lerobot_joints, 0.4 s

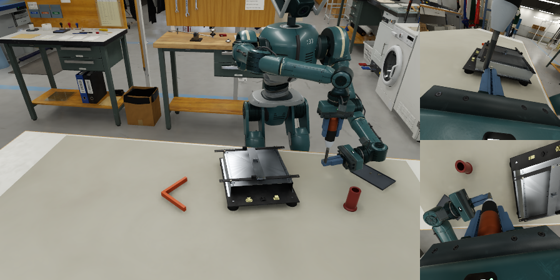R joints 99 4 -98 60 -79 87 60, 549 2 255, 1 0 -100, -9 -100 0, 34. L joints 37 6 -15 51 96 -81 87, 549 9 122, 0 -99 -14, -100 0 0, 2. Torso joints 410. Base. Camera 1438 -528 822, -84 9 -53, 11 99 -2
{"right_j1.pos": 99.0, "right_j2.pos": 4.2, "right_j3.pos": -98.4, "right_j4.pos": 60.0, "right_j5.pos": -78.9, "right_j6.pos": 87.3, "right_j7.pos": 60.2, "right_grip.pos": 31, "left_j1.pos": 37.3, "left_j2.pos": 5.5, "left_j3.pos": -15.5, "left_j4.pos": 50.8, "left_j5.pos": 95.8, "left_j6.pos": -81.2, "left_j7.pos": 87.3, "left_grip.pos": 2, "t1.pos": 409.6, "forward.pos": 0.0, "left.pos": 0.0, "turn_left.pos": 0.0}

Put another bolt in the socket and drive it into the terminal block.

{"right_j1.pos": 99.7, "right_j2.pos": 3.2, "right_j3.pos": -99.9, "right_j4.pos": 58.5, "right_j5.pos": -77.2, "right_j6.pos": 87.6, "right_j7.pos": 94.6, "right_grip.pos": 0, "left_j1.pos": 37.2, "left_j2.pos": 5.2, "left_j3.pos": -14.8, "left_j4.pos": 49.4, "left_j5.pos": 96.7, "left_j6.pos": -81.8, "left_j7.pos": 85.9, "left_grip.pos": 0, "t1.pos": 409.7, "forward.pos": 0.0, "left.pos": 0.0, "turn_left.pos": 0.0}
